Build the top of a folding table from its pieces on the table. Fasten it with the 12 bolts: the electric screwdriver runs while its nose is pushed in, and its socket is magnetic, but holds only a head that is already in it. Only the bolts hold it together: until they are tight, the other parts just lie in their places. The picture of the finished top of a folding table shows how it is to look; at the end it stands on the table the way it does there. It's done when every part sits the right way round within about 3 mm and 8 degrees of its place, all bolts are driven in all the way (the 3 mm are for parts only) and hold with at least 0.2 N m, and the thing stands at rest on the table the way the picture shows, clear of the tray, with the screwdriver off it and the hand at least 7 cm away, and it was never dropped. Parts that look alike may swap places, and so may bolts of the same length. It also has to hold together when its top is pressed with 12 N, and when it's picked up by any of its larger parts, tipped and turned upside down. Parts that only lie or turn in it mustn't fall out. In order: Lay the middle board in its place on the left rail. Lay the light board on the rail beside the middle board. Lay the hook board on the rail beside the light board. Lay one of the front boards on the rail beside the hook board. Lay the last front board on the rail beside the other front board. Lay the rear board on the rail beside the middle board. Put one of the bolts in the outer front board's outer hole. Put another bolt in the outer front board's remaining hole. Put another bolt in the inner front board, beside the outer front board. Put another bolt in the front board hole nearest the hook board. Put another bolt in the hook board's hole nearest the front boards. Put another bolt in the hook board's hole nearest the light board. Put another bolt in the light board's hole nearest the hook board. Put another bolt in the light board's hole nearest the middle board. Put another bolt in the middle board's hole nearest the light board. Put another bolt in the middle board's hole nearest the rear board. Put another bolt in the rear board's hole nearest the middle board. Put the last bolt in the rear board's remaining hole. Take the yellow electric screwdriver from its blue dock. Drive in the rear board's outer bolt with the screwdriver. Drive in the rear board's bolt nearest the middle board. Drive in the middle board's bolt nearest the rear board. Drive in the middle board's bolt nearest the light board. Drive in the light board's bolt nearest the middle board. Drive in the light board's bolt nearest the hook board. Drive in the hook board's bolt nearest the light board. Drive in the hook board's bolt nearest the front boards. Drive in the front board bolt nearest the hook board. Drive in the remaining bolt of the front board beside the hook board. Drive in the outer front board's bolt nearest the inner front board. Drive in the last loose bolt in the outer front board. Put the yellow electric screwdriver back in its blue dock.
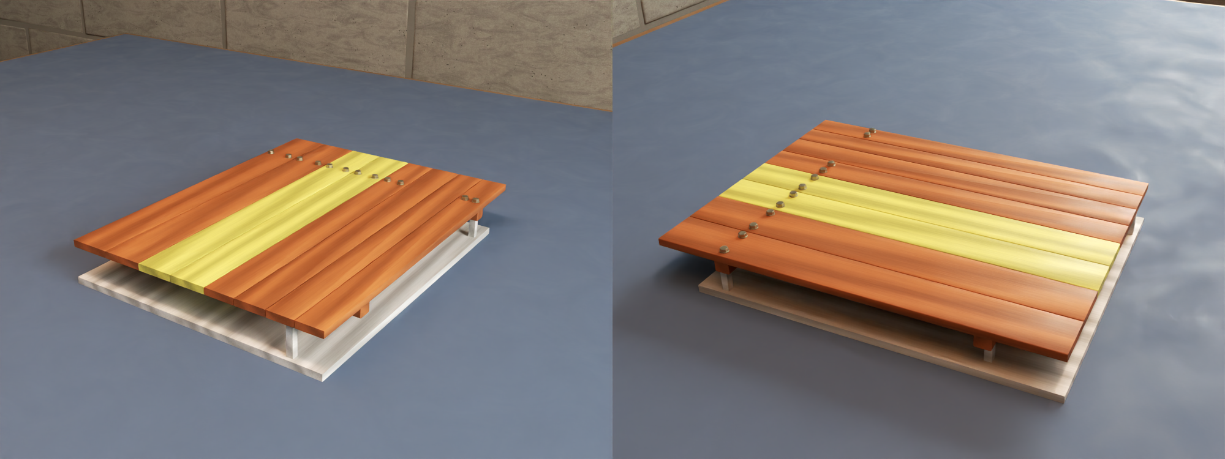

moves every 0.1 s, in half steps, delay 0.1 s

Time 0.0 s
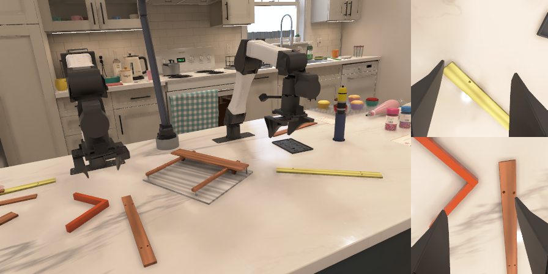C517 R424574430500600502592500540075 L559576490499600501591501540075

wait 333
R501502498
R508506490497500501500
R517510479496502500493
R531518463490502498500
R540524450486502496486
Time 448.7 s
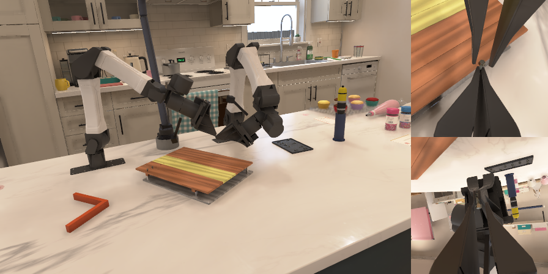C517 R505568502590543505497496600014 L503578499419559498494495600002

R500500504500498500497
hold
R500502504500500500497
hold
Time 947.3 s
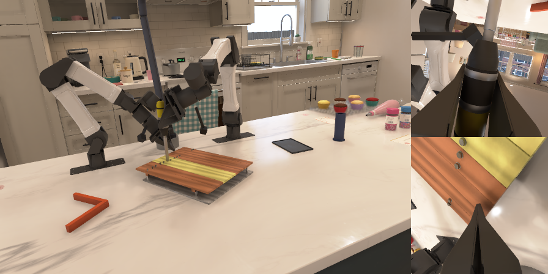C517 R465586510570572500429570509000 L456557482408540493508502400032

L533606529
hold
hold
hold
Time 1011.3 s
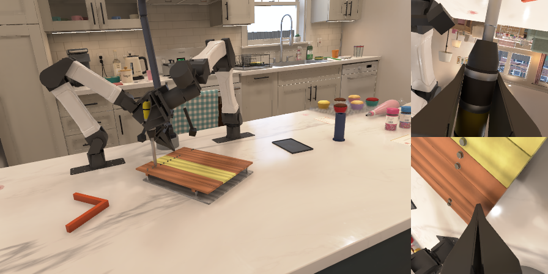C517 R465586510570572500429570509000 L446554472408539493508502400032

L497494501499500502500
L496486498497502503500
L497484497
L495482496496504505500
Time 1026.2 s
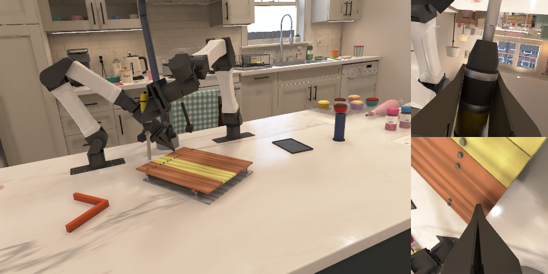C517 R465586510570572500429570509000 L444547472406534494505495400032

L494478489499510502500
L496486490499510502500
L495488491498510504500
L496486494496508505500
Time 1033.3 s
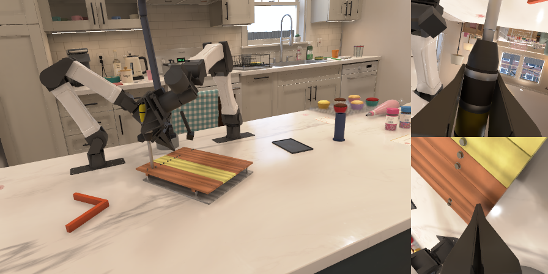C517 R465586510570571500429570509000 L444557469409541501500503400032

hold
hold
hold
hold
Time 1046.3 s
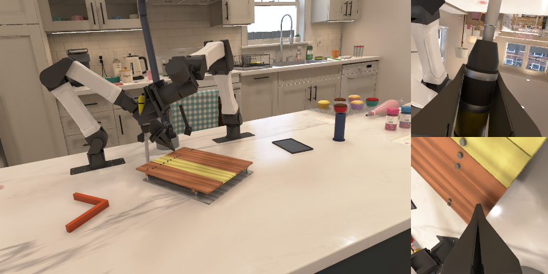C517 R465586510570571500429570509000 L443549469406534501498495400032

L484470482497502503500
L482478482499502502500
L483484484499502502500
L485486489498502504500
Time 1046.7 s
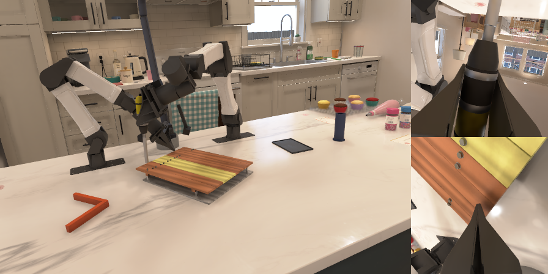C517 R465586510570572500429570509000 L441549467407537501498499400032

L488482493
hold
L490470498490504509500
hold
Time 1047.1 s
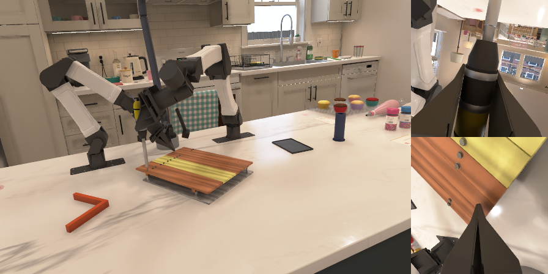C517 R465586510570571500429570509000 L440552466408538502499502400032

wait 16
L491466501490504509500
L492464499
L494468500
L492470503488504508500
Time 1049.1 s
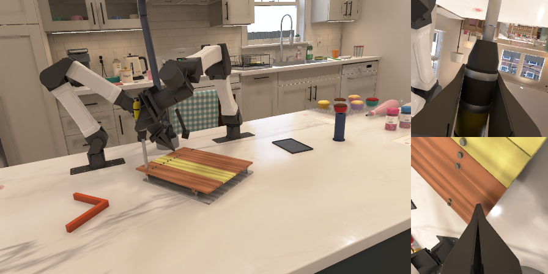C517 R465586510570571500429570509000 L441552465408538501499501400032

L492478503491502505500
L498484499494500504500
L497488501497502503500
L495498507500502500500
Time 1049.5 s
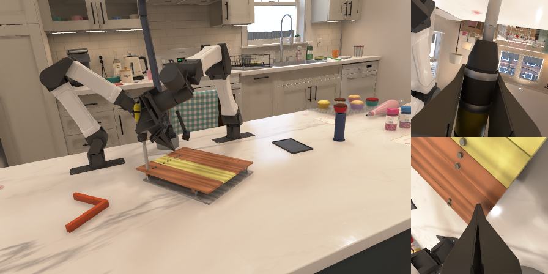C517 R465586510570572500429570509000 L441554465408539501500502400032

L497500507
L497502507503500499500
L493508506
L490510502
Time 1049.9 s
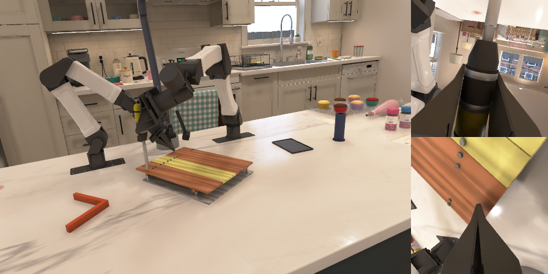C517 R465586510570571500429570509000 L440554466408539501500502400032

L494510500
L502510496
L504510495
L503506499
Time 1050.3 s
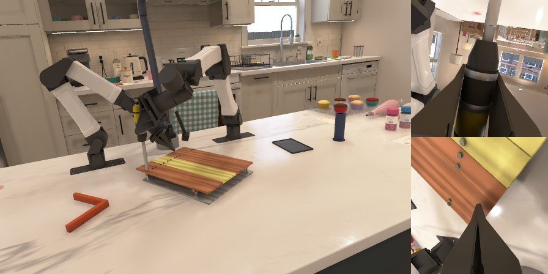C517 R465586510570571500429570509000 L441555465408539501500502400032

L504500502
L505498504502500501500
L503498508
L499500513
L499504508503500499500
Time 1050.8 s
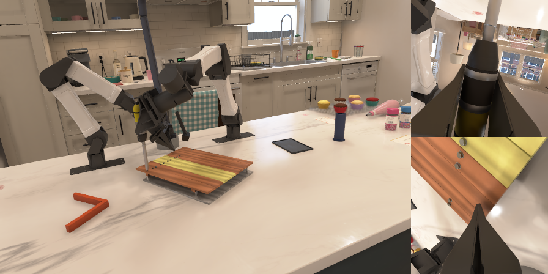C517 R465586510570571500429570509000 L440554466408539501499501400032

L501510503505498498500
L504518502509498495500
L508526501510498491500
L507536505513498490500
L508544508514496488500
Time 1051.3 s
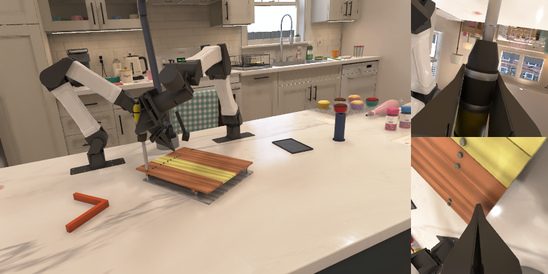C517 R465586510570571500429570509000 L441555465408540501500502400032

L508544508
hold
hold
hold
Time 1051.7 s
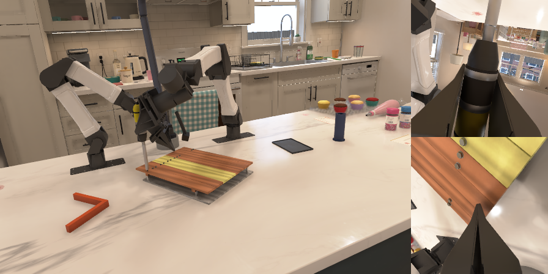C517 R465586510570571500429570509000 L440555465408540501499502400032

hold
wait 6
L512554507516494487500
L516564509518494484500
L521578513522492479500
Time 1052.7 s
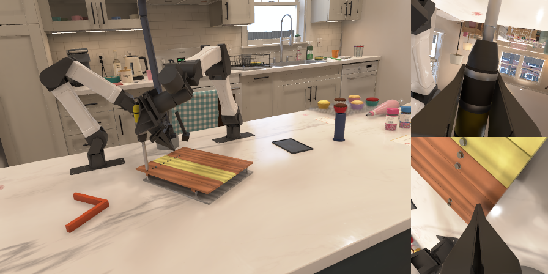C517 R465586510570571500429570509000 L440555465408540501500502400032

L525592517526492474500
L532602518529490473500
L534606516531488472500
L531608519
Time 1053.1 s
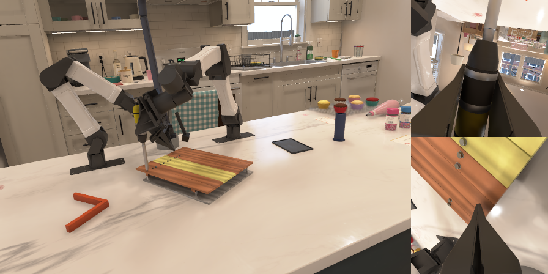C517 R465586510570571500429570509000 L441556465409541501499502400032

hold
L533606520
hold
L531608519
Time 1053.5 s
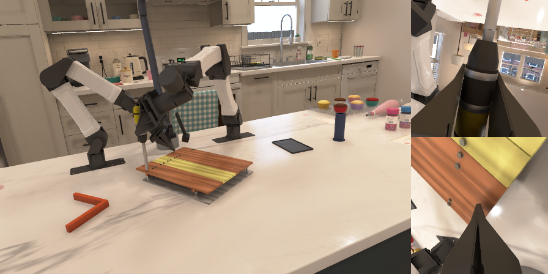C517 R465586510570572500429570509000 L441556465408540501499502400032

hold
L534608516532488470500
hold
hold
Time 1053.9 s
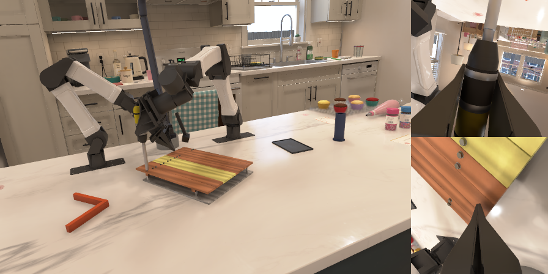C517 R465586510570572500429570509000 L441556465409540501499502400032

L532608518
hold
hold
L532610518
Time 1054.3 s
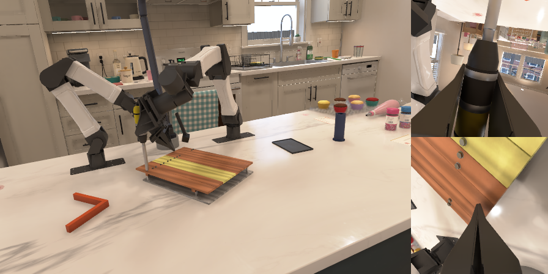C517 R465586510570571500429570509000 L441557465408540501499502400032

hold
hold
L532610516
hold
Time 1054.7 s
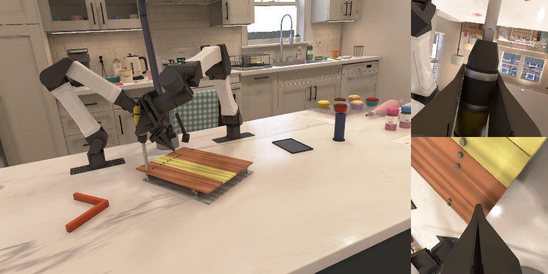C517 R465586510570571500429570509000 L441557465409540501499502400032

hold
hold
L532610516
L534610516
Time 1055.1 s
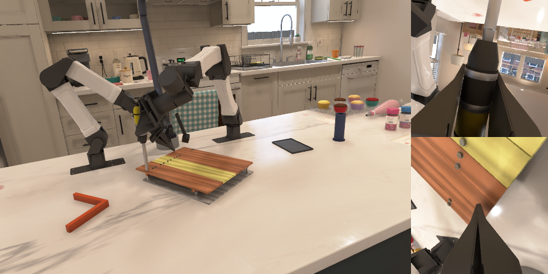C517 R465586510570571500429570509000 L441557465409540501499502400032

hold
hold
L532612518
hold
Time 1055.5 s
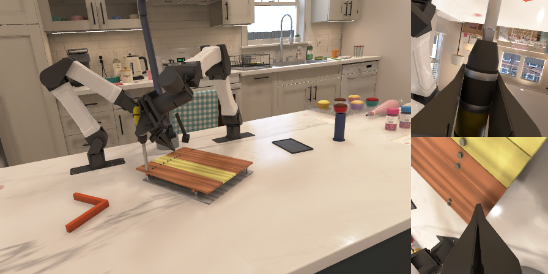C517 R465586510570571500429570509000 L441557465409540502499502400032

hold
L534610516
hold
L534612518
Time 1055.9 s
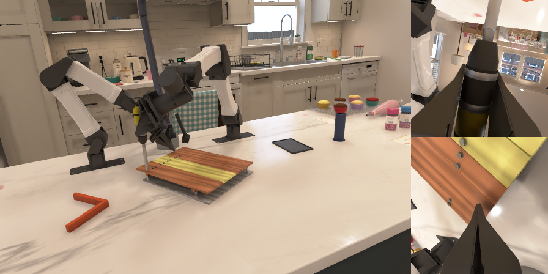C517 R465586510570571500429570509000 L441557465409540501499502400032

hold
L534612516
hold
hold
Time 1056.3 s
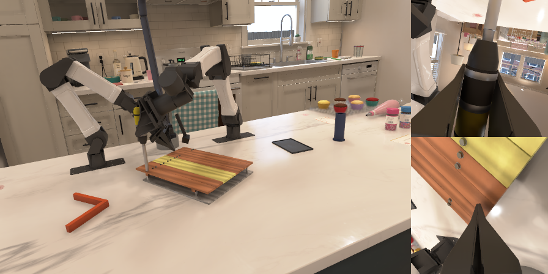C517 R465586510570571500429570509000 L441557465408540502499502400032

hold
L531604515529488473500
L528594512528488475500
L525580508524490480500
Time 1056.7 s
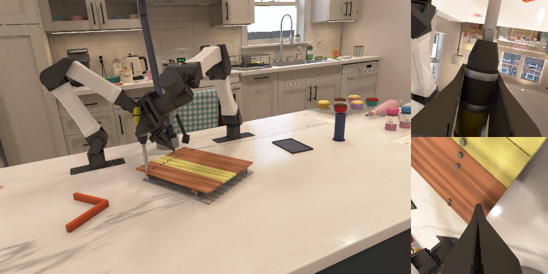C517 R465586510570571500429570509000 L441557465408540502499502400032

L517564505518492484500
L514554504514494486500
L513548499512494488500
L508546501
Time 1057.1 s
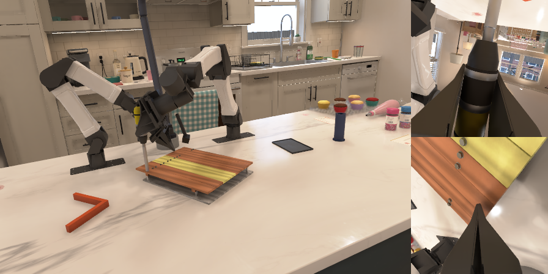C517 R465586510570571500429570509000 L441556465408539502499502400032

L512546498510494487500
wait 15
L510544502
L507536503508496490500
L504524502508498492500
L499510502503500497500
L496492500498500499500
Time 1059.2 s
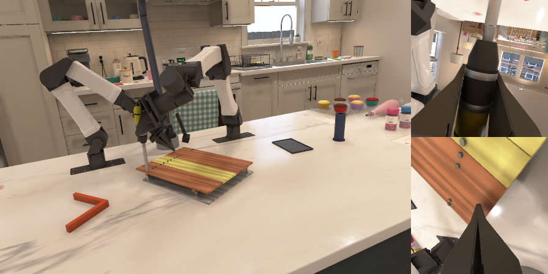C517 R465586510570571500429570509000 L440556465408539502499503400032

L491476501494502504500
L487460501490504509500
L484446502486506514500
L481430503480508518500
L479414504476512520500
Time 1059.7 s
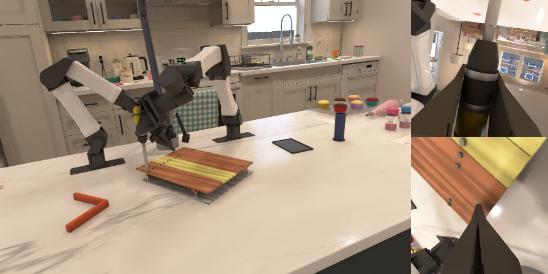C517 R465586510570571500429570509000 L440555465408539502499502400032

L474404504474512522500
L474398504473514523500
L476400505473514523500
hold
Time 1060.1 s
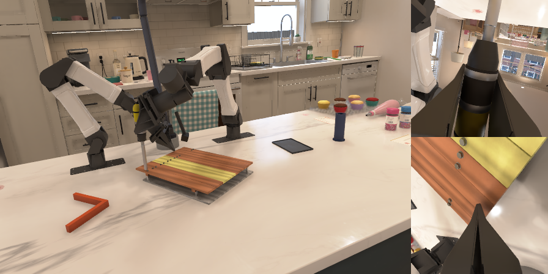C517 R465586510570572500429570509000 L439552465407536502498500400032

hold
hold
hold
hold
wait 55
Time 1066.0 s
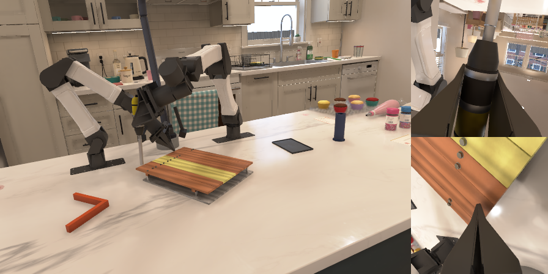C517 R465586510570571500429570509000 L439548465406534502496496400032

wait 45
R438574492 L488448504
R440570494498498536500 L494446498487504510500
R440568494 L506442492488500508500
R448558494498498532500 L523436481488494508500
R457548495498500525500 L545434465489486506500
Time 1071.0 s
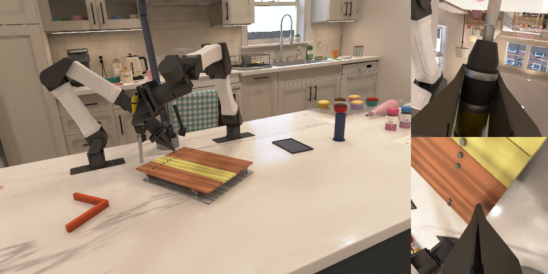C517 R465585510570571500429570509000 L439547464406534501497496400032

R468536500500498520500 L567438448490476502500
R479520498501498513500 L582442439488470502500
R487504499501498509500 L588444444488468504500
R494488498502500505500 L592442450488470504500
